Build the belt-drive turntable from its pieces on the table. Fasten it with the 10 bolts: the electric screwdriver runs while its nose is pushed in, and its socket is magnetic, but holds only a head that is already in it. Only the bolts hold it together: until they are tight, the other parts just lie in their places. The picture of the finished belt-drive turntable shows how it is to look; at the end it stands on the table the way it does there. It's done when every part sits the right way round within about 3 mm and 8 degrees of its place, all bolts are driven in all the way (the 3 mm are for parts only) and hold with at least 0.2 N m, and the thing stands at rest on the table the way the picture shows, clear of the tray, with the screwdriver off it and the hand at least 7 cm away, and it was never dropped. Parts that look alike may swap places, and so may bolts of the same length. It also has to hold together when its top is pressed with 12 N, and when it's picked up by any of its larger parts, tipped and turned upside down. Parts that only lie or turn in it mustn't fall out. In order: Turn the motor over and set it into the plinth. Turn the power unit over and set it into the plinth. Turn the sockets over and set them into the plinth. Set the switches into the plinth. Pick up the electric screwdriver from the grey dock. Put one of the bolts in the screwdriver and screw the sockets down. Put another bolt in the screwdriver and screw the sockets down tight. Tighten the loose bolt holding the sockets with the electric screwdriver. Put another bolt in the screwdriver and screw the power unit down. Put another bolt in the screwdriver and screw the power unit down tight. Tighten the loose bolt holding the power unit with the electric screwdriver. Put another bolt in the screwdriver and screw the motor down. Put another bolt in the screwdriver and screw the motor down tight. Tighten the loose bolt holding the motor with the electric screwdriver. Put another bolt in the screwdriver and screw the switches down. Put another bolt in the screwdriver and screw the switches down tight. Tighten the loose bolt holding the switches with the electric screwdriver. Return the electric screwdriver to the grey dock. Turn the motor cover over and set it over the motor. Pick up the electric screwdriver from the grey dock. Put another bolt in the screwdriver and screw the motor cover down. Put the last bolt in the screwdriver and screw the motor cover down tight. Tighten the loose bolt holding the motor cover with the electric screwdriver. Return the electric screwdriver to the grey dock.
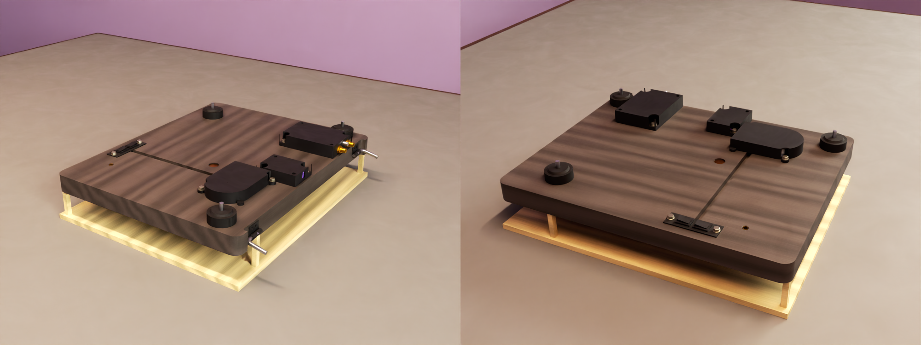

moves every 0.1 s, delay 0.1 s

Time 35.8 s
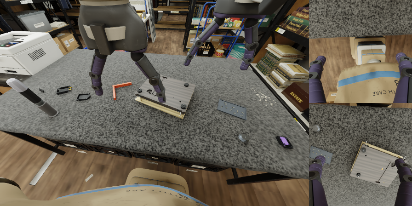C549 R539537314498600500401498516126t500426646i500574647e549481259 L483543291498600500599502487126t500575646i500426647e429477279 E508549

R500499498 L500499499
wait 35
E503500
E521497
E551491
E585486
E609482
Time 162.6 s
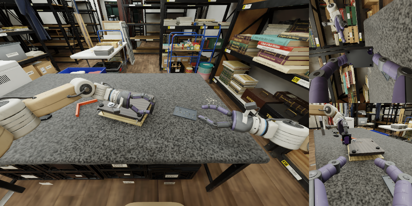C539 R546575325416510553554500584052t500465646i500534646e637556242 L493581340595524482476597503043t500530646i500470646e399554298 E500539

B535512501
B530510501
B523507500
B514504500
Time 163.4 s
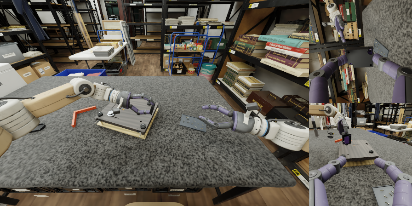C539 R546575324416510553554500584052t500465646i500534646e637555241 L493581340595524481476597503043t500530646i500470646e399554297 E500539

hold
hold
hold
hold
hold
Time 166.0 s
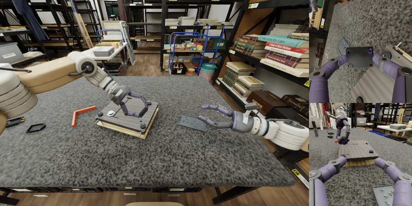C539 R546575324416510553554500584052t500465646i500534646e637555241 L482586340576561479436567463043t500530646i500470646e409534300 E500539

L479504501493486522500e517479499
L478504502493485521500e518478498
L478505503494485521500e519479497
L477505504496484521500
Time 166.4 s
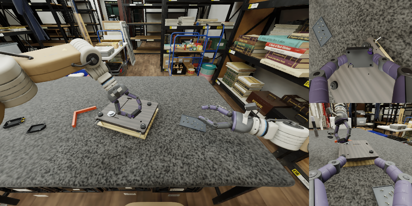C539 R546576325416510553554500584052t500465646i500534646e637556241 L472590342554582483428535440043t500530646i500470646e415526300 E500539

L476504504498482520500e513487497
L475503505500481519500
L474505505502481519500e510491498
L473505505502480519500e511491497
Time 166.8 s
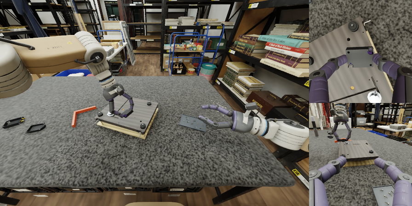C539 R546575324416510553554500584052t500465646i500534646e637555241 L460592345531595491440513421043t500529646i500470646e420519298 E500539

L475506505502481517500
L479508505502483515500
L483512503502487512500
L491516501501493507500
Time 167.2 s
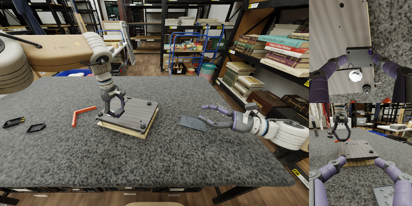C539 R546575324416510553554500584052t500465646i500534646e637555241 L449595348507600500463502407043t500529646i500470646e425517298 E500539

L497516499
L499512498
L499507498
L499503498
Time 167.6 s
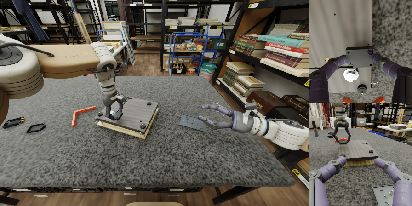C539 R546575324416510553554500584052t500465646i500534646e637555241 L446602349500600501469501405043t500529645i500470646e426520299 E500539

hold
hold
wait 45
L499502498
L499506499
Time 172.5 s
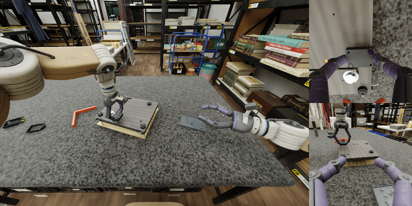C539 R546575324416510553554500584052t500465646i500534646e637555241 L446603349500600501469501405043t500529645i500470646e425521299 E500539

L499508499
L499508498
L499506498501499500500
hold
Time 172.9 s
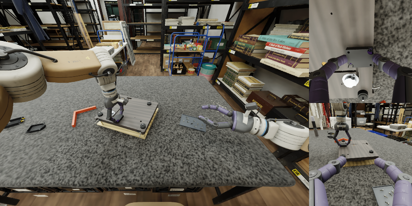C539 R546575324416510553554500584052t500465646i500534646e637555241 L446606349500600501469501405043t500529645i500470646e425523300 E500539

L500499498500500500500
hold
L499499498
hold
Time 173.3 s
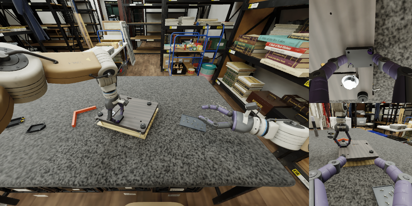C539 R546575324416510553554500584052t500465646i500534646e637555241 L446607349500600501469501405043t500529645i500470646e425523300 E500539

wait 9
L499500498
L499501498
hold
hold
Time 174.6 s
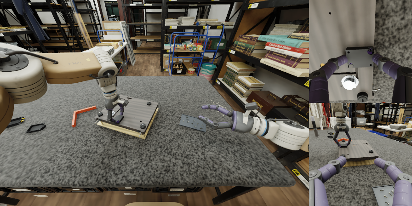C539 R546575324416510553554500584052t500465646i500534646e637555241 L446607349500600501469501405043t500529645i500470646e425524300 E500539

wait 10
Lt500483495i500526492
Lt500493499i500511498
Lt500501500i500499500
Lt500503500i500497500
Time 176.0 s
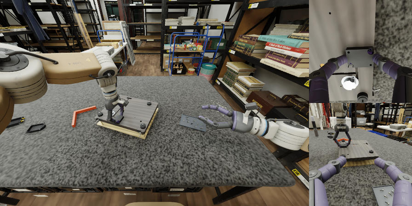C539 R546575324416510553554500584052t500465646i500534646e637555241 L446607349500600501469501405044t500530646i500470647e425524300 E500539

Lt500504500i500496500
Lt500507500i500494500
hold
Lt500503500i500497500
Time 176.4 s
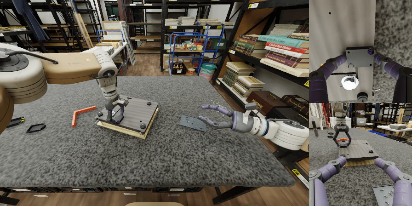C539 R546575324416510553554500584052t500465646i500534646e637555241 L446607349500600501469501405053t500535646i500465647e425524300 E500539

hold
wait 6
L499495498
L499488498
L499480498
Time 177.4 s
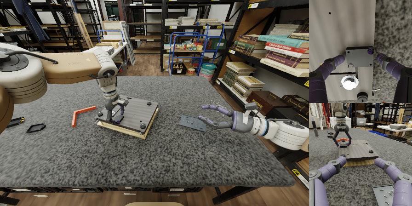C539 R546575324416510553554500584052t500465646i500534646e637555241 L446607349500600501469501405059t500538646i500462647e425523300 E500539

L499472498
L499473498e510485495
L499487498
hold
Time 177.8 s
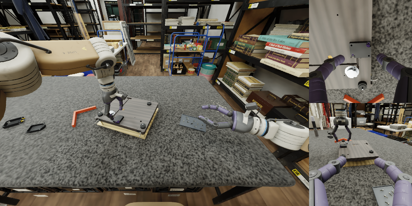C539 R546575324416510553554500584052t500465646i500534646e637555241 L446597349500600502469502405059t500538646i500462647e426518298 E500539

hold
L499499498
hold
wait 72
B500502500
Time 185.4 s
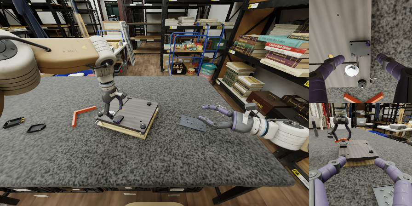C539 R546576324416510553554500584052t500465646i500534646e637555241 L446596349500600501469501405059t500538646i500462647e427517298 E500539

B500508500
B500515500
B500523500
B500530500
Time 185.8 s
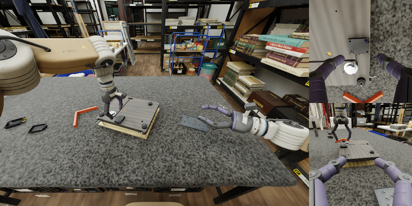C539 R545576325416510553554500584052t500465646i500534646e636556241 L446596349500600501469501405059t500538646i500462647e426517298 E500539

B500537500
B500543500
B500549500
B500554501
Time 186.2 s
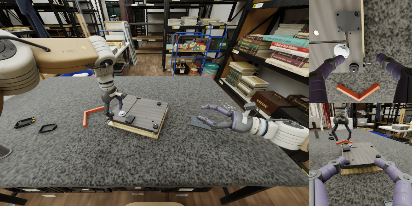C539 R545576324416510553554500584052t500465646i500534646e636556241 L446596349500600501469501405059t500538646i500462647e426517298 E500539

B500558501
B500563500
B500565500
B500568501
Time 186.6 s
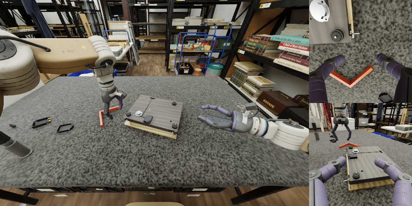C539 R545576324416510553554500584052t500465646i500534646e636555241 L446596349500600501469501405059t500538646i500462647e426517298 E500539

B500570501
B500571500
B500569500
B500569500
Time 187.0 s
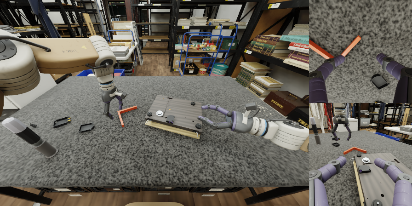C539 R546575324416510553554500584052t500465646i500534646e637555241 L446597349500600501469501405059t500538646i500462647e427517298 E500539

B500569500
B500566501
B500560501
B500557500
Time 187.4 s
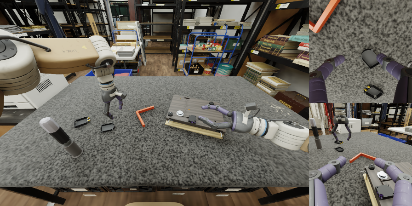C539 R546575324416510553554500584052t500465646i500534646e637555241 L446597349500600501469501405059t500538646i500462647e427517298 E500539

B500554500
B500546500
B500540500
B500534500
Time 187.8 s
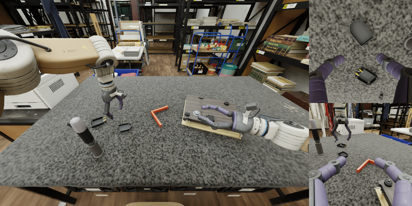C539 R546575324416510553554500584052t500465646i500534646e637555241 L447597349500600501469501405059t500538646i500462647e428517298 E500539

B500528500
B500520500
B500512500
hold
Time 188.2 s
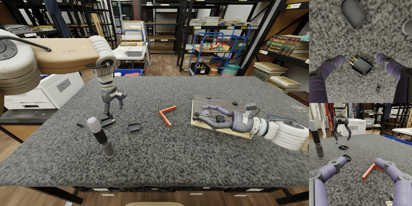C539 R546575324416510553554500584052t500465646i500534646e637555241 L447597349500600501469501405059t500538646i500462647e427517298 E500539

hold
hold
hold
hold
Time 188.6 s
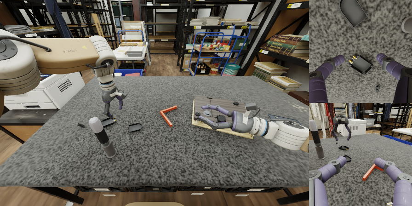C539 R546576324416510553554500584052t500465646i500534646e636555241 L446596349500600501469501405059t500538646i500462647e427517298 E500539

hold
hold
hold
hold
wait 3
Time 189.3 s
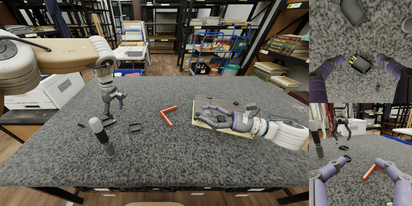C539 R546576324416510553554500584052t500465646i500534646e637555241 L446596349500600501469501405059t500538646i500462647e427517298 E500539

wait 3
L498500498500502500500t500505500i500495500
L493503497500511500500
L488506495500521500500
L482509494500530499500i500498500
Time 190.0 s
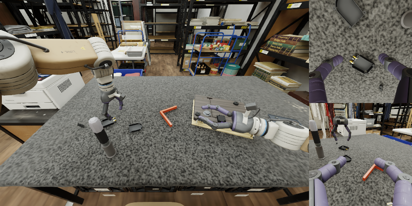C539 R546576324416510553554500584052t500465646i500534646e636555241 L444598348500600501459501409067t500542646i500459647e425517298 E500539

L478512492500538499500t500501500
L476514492500540500500
L476514492500541500500e478504498
L477513492500540499500e478508499
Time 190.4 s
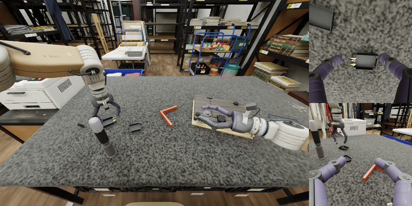C539 R546576325416510553554500584052t500465646i500534646e637555241 L436604347501600501416501446069t500543646i500458647e416516297 E500539

L478512493500539499500e480511499
L483510494500531500500
L488506495500521500500
L494502498500510500500
